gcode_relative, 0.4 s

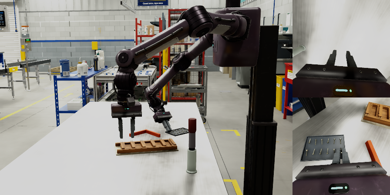R 369 -242 781, -43 59 -68, 77 64 7, 6. L 521 483 975, 0 0 -100, 97 26 0, 31. Base. Camera 348 1609 1336, 8 -98 -19, -100 -8 -1

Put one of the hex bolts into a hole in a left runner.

T1 G91 G1 X5.8 Y14.2 Z15.7 A-0.6 B-3.8 C1.2 S0.3
